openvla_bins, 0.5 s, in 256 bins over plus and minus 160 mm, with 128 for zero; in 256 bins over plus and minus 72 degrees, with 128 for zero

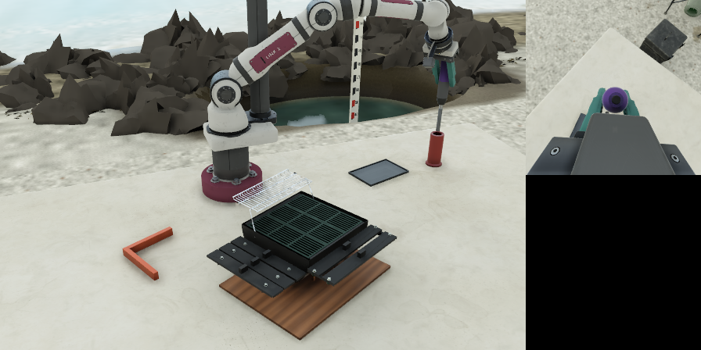R 507 -262 1560, 34 56 75, 78 28 -57, 29. Camera 773, -3 -88 -47

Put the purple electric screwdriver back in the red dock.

129 167 149 128 128 128 1
